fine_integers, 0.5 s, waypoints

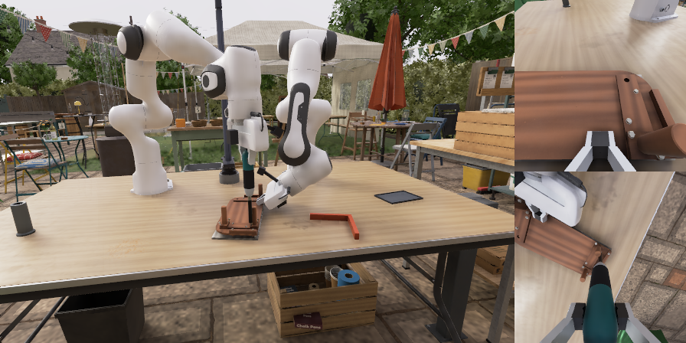R 579 37 232, 0 1 -100, 96 28 0, 31. L 394 94 34, -21 -83 -52, -97 24 -1, 0. Camera 1301 -38 380, -96 13 -25, 14 99 -3
57881,3689,23216,-18838,-25009,-106,3126,39443,9440,3446,13653,-17574,7691,0

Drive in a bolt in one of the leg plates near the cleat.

57888,3726,23109,-18848,-25011,-101,2158,39273,9478,2853,13715,-17592,7612,7
